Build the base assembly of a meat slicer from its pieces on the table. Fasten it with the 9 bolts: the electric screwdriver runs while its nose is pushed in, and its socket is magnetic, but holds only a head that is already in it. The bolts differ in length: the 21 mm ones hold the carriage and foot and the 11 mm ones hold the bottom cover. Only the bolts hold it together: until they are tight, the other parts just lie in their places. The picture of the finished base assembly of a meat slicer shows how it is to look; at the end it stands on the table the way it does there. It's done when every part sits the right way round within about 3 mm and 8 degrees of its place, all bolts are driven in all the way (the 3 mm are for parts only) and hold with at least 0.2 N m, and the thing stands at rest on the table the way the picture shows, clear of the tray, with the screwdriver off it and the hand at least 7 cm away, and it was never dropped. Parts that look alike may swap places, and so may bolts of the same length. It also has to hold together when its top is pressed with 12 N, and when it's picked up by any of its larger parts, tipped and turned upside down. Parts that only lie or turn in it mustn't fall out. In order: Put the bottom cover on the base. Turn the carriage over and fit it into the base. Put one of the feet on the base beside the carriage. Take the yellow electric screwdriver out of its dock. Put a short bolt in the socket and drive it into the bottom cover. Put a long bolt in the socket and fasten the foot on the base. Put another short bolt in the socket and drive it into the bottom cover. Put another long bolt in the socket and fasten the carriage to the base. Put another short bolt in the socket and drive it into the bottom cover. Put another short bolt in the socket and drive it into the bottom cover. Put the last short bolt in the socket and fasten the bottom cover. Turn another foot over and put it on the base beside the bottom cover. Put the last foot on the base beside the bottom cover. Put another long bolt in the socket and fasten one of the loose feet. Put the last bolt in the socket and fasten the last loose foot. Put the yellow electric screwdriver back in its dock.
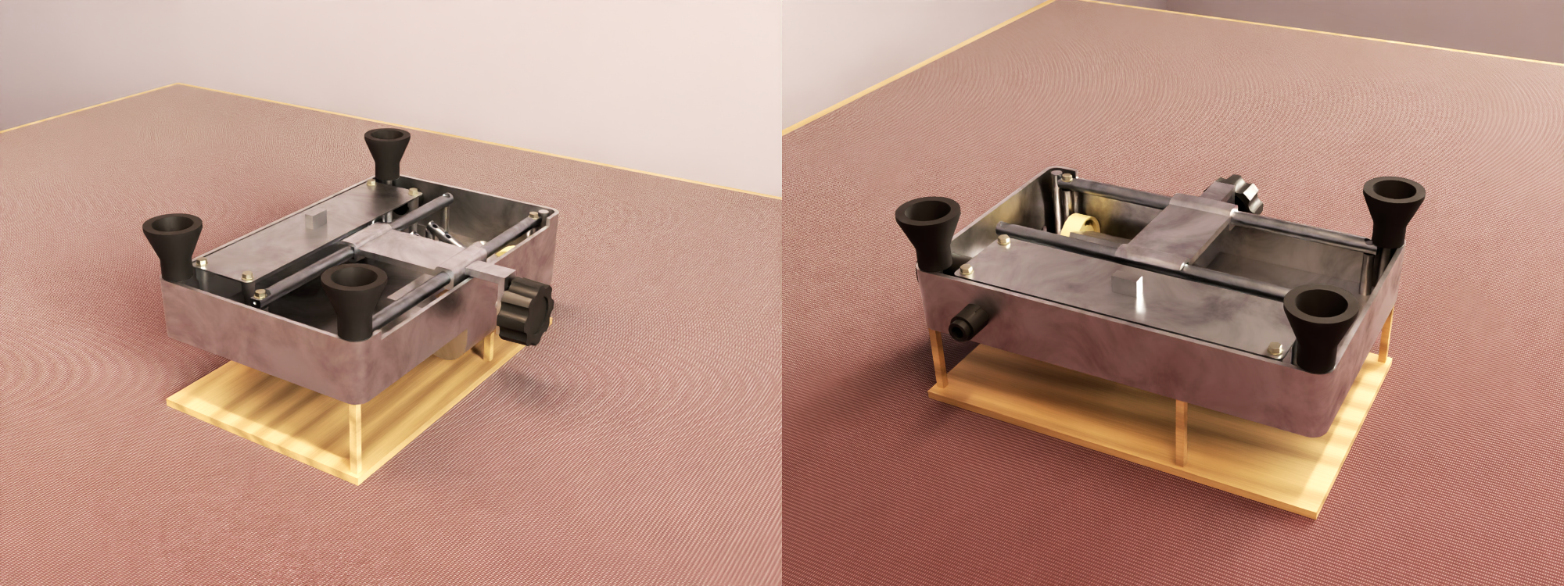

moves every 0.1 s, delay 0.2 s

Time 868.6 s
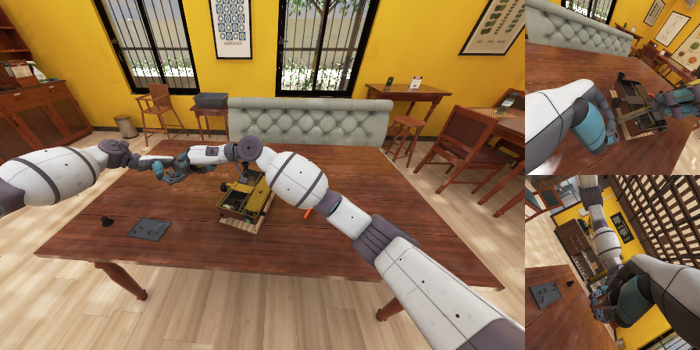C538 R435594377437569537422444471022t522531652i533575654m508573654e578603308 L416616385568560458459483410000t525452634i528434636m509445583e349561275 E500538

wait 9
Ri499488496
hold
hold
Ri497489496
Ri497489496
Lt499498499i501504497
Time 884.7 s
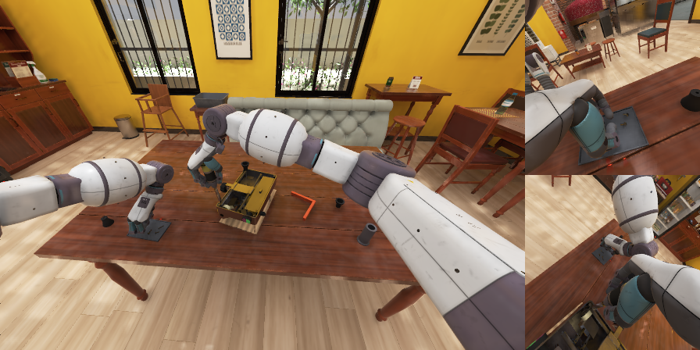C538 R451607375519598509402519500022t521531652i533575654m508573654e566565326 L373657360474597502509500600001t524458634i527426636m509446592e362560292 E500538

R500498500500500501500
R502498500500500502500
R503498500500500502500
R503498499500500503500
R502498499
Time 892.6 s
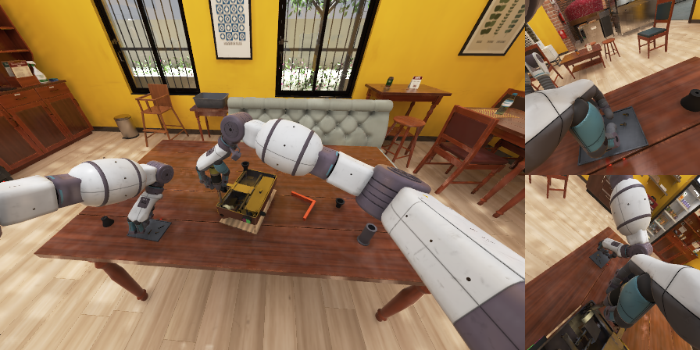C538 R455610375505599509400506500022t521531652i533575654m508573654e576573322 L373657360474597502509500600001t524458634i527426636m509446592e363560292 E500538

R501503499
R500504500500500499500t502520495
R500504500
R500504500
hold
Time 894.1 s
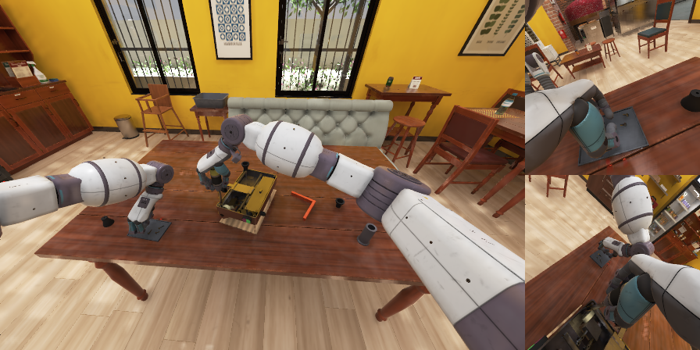C538 R455611375506599510400506500022t521531652i533575654m508573654e577574322 L373657360474597502509500600001t524458634i527426636m509446592e362560292 E500538

hold
hold
R500504500
hold
hold
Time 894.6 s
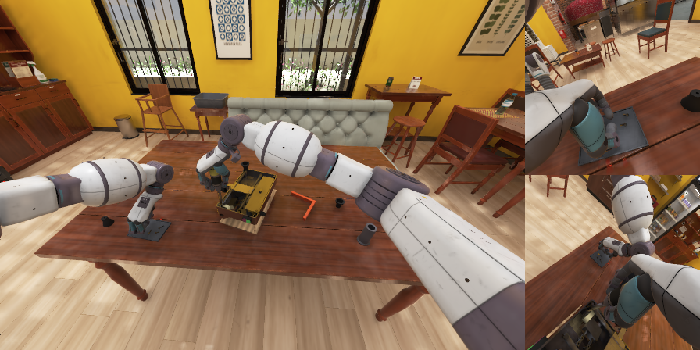C538 R455611375506599510400506500022t521531652i533574654m508573654e576574323 L373657360474597502509500600001t524458634i527426636m509446592e362560292 E500538

hold
R500504500t503520495
hold
hold
R500504500
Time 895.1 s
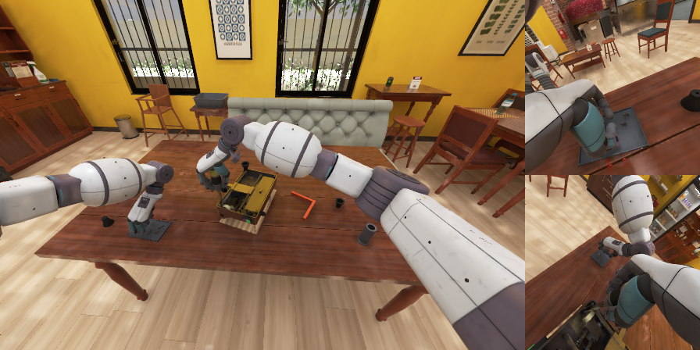C538 R455612375506599510400506500022t521531652i533574654m508573654e576574323 L373657360474597502509500600001t524458634i527426636m509446592e362560292 E500538

hold
R500504501
Re502500500
R500504500
hold
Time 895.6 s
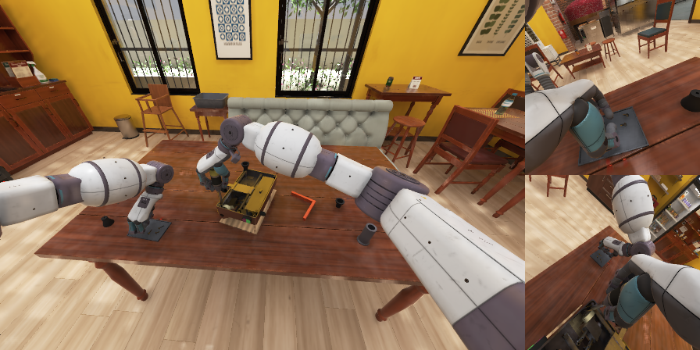C538 R455612375506599510400506500022t521531652i533574654m508573654e576573323 L373657360474597502509500600001t524458634i527426636m509446592e362560292 E500538

R500504500
hold
hold
R500505500
hold
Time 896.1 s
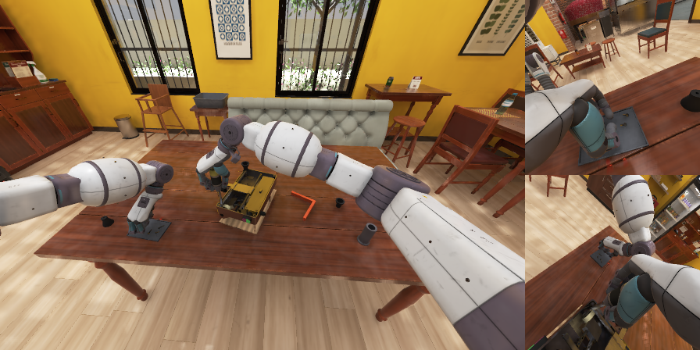C538 R455612375506599510400506500022t521531652i533574654m508573654e576573323 L373657360474597502509500600001t524458634i527426636m509446592e362560292 E500538

hold
hold
hold
hold
hold
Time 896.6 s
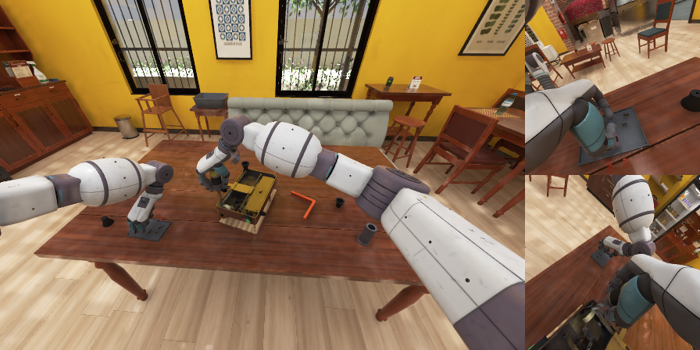C538 R455612375506599510400506500022t521531652i533574654m508573654e576573323 L373657360474597502509500600001t524458634i527426636m509446592e362560292 E500538

hold
hold
hold
Rt507521495i499489496m500493497
hold
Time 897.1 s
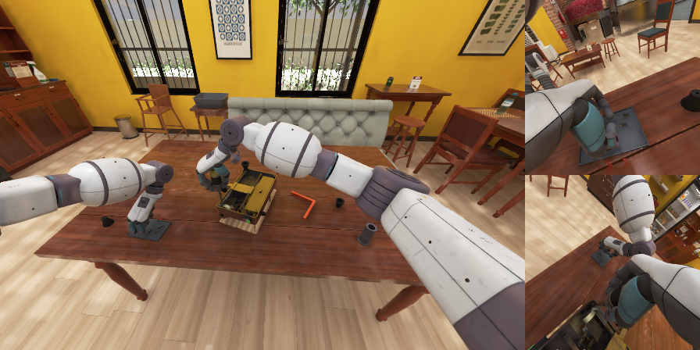C538 R455612375506599510400506499022t517531652i533573653m508574654e576573323 L373657360474597502509500600001t524458634i527426636m509446592e362560292 E500538

Ri498489496
hold
hold
hold
Rt506521494
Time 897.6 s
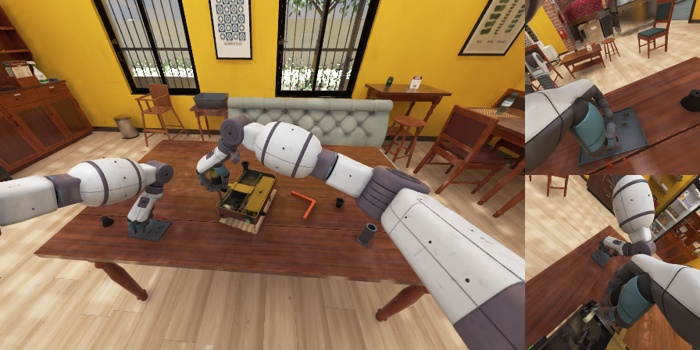C538 R455612375506599510400506500022t520531652i533574653m508573654e576573322 L373657360474597502509500600001t524458634i527426636m509446592e362560292 E500538

hold
hold
hold
hold
hold
hold
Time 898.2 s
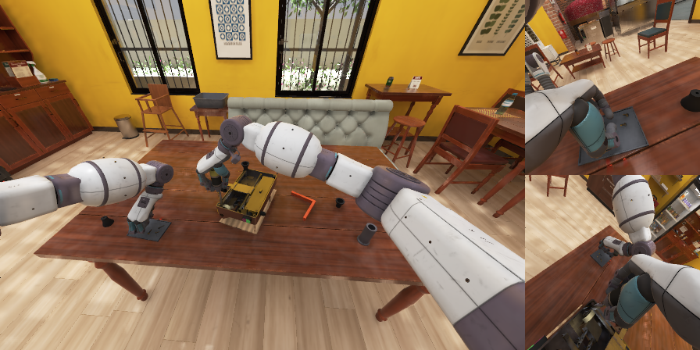C538 R455612375506599510400506500022t520531652i533574653m508573654e576573322 L373657360474597502509500600001t524458634i527426636m509446592e362560292 E500538

hold
hold
hold
hold
Rt506521495
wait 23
Rt506521494
hold
hold
hold
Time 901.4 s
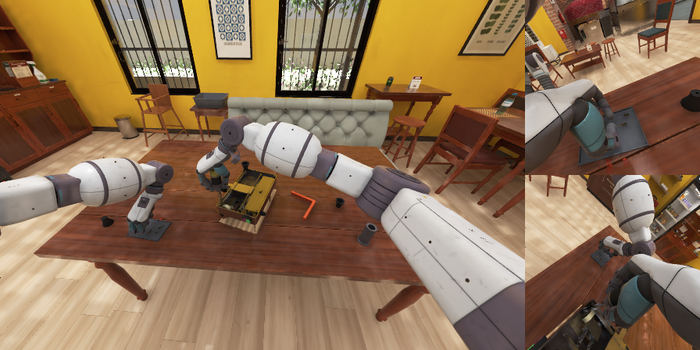C538 R455612375506599510400506500022t521531652i533574653m508573653e576573322 L373657360474597502509500600001t524458634i527426636m509446592e362560292 E500538

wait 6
R500503500 L499501500
R500501500 L497503501
R500498500 L494506502501501500500
R500495500 L490509502
R500490500i498487495 L490511502
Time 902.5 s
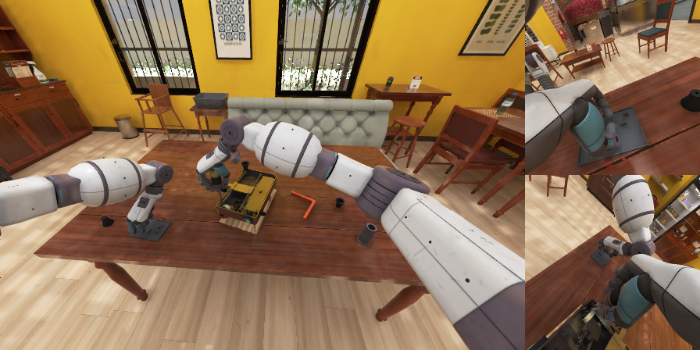C538 R455612375506599510400506500022t522531652i533574654m508573653e576573323 L373657360474597502509500600001t524458634i527426636m509446592e362560292 E500538

R500482500 L493511502
R500475499 L497509501
R501476499 L499507499
R500480500e500487503 L500506499
R500485500
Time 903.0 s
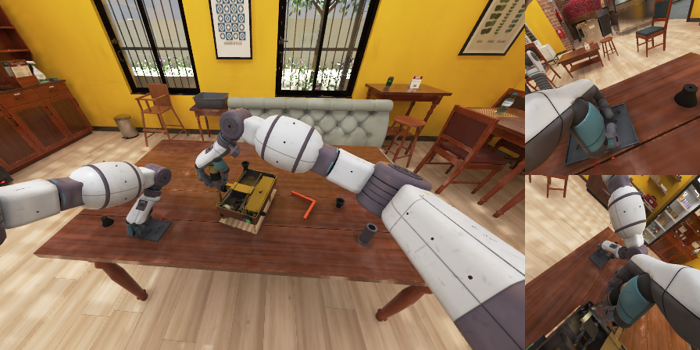C538 R455606375506599510400506500022t523531652i534575654m508573654e576570323 L369662361475597503510499600001t524458634i527426636m509446592e363562292 E500538

R500491500 L500502500
hold
hold
hold
Rt504521494 Lt500501501
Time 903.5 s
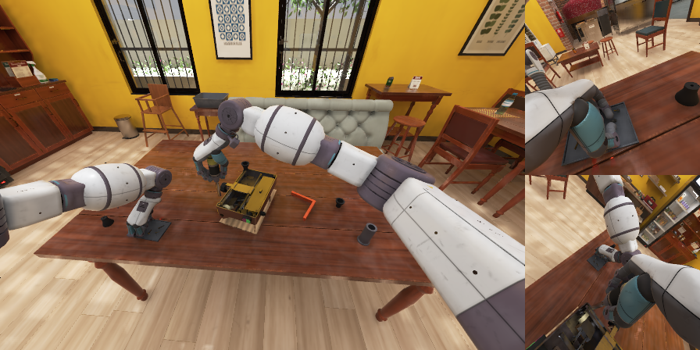C538 R455599375506599510400506500022t523531652i534575654m508573654e576566324 L369664361474597504510499600001t524457633i527426635m509446592e363563292 E500538

hold
Li500499500
Lt500502501
Rt503521494 Lt500498501i500503500
Lt500496500i500505500
hold
Lt500496500i501505500
Li501505500
Lt500497500
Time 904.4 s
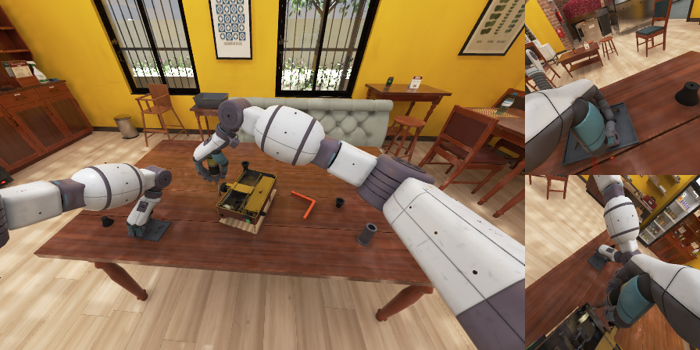C538 R455600375506599510400506500022t522531652i534575654m508573654e576567324 L369664361474597504510499600000t524453633i527431635m509446593e363563292 E500538

Lt500497500
Lt500501500
Rm500494497 Lt500499499i500503498m500500499
Lt500498498i500505497m500501496
Lt500497499
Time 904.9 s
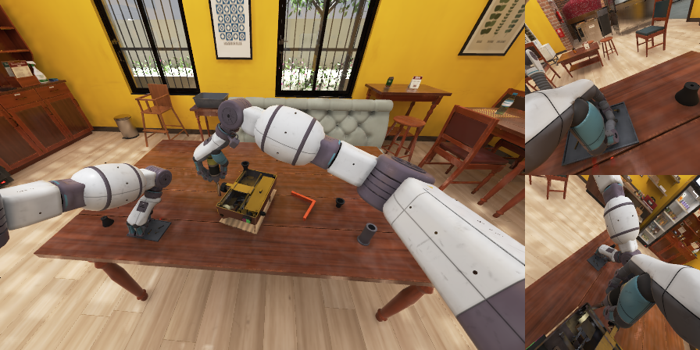C538 R455600375506599510400506500022t522531652i534575654m508573654e576566324 L369664361474597503510499600000t525452633i528434636m509446593e363563292 E500538

Li501504498m500500496
Lm500500496
Lm500500496
L500499500m500500496
L500496500m500500496
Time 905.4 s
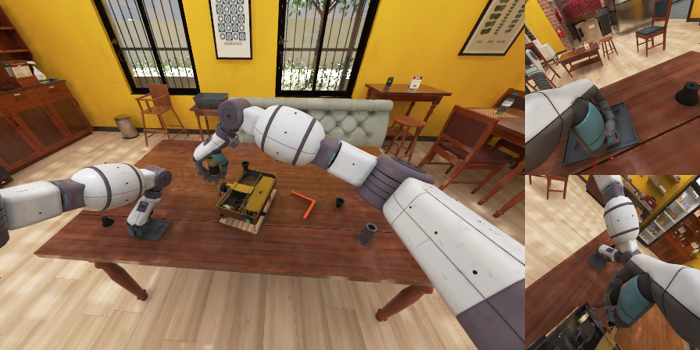C538 R455600375506599510400506500022t522531652i534575654m509573654e576566324 L369664361474597504510499600000t525452632i528434635m509446586e363563292 E500538

L500493500t500496498m500500496e498493500
L500491500m500500496
L500493500m500499497
L500496500
Lm500498499
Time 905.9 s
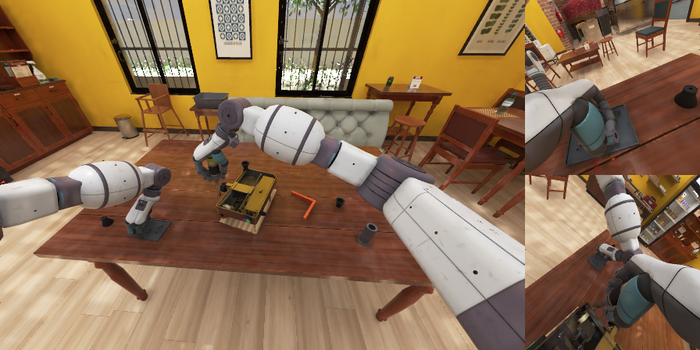C538 R455599375506599509400506500022t522531652i534575654m509573654e576566324 L369661361474597504510499599000t524452633i528435635m509446580e363561292 E500538

hold
Rt502521494
hold
hold
hold
hold
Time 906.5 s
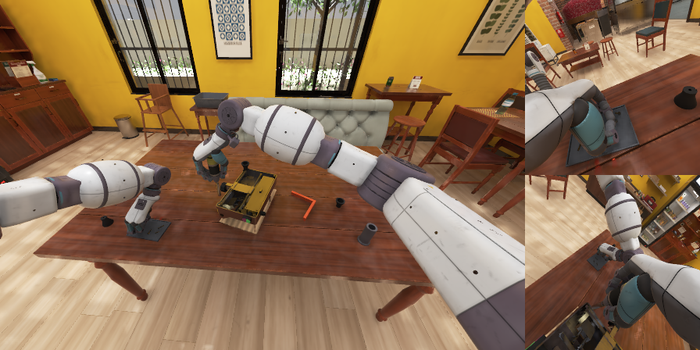C538 R455599375506599509400506500022t522531652i534574654m509573654e576566324 L369661361474597503510499600000t524452633i528435635m509444579e363560292 E500538

hold
hold
hold
hold
hold
Lt501496498
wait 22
L500498500
L500496500i500503499
L500493500500499500500
L501491501500497500500
L503489502500494501500
L506488504501491502500
L508488505501488503500
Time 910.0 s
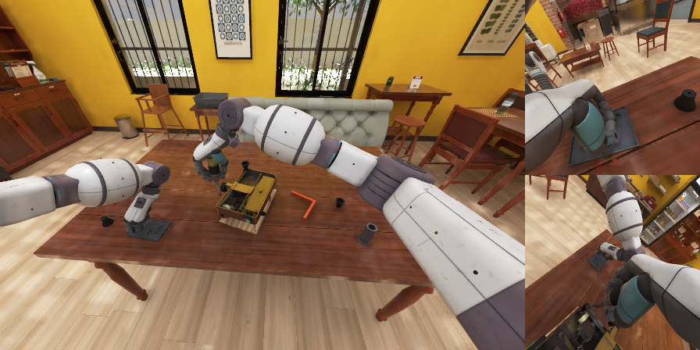C538 R455599375506599509400506500022t522531652i534574654m509573654e576566324 L369657361474597503507499600000t524452633i528435635m509444579e362559292 E500538

L509489506500485503500
L510491507500483504500
L509492507500482504500
L510493507500482504500e511500510
L510492507500482504500
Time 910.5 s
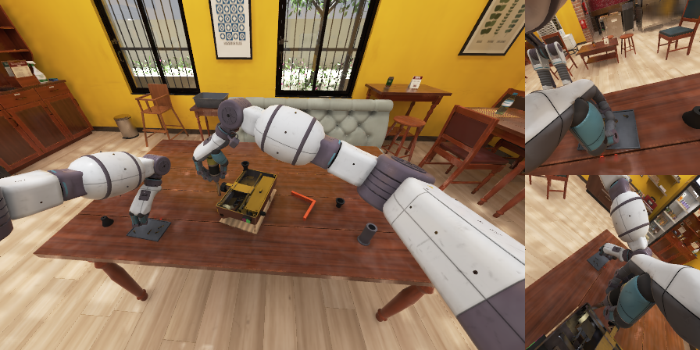C538 R455599375506599510400506500022t522531652i534574654m509573654e576566324 L373652364469595497485498599000t524452633i528435635m509444579e366560295 E500538

L510492507500482505500
L510492507500482504500
L510493507499482504500
L509493507499482504500
L510492508499482504500
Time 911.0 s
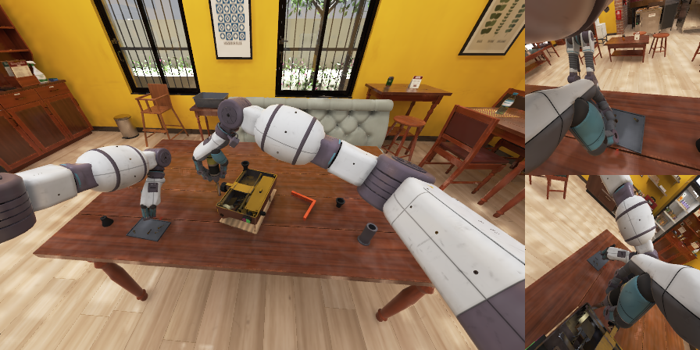C538 R455599375506599510400506500022t522531652i534574654m509573654e576566324 L378648367464592486454495589000t524452633i528435635m509444579e371560300 E500538

L509492507499482504500e511499508
L510492507498482504500
L509491507498482503500
L509493507498482503500
L508492508498482503500
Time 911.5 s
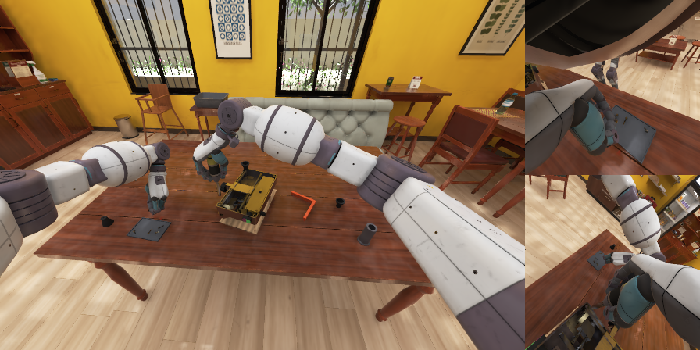C538 R455599375506599510400506500022t522531652i534574654m509573654e576567324 L383644371465589470426493567000t524452633i528435635m509444579e379562305 E500538

L508493507497482503500
L509493506497482503500
L509493506497482503500
L509492507497482503500
L509493506497482502500e503498503
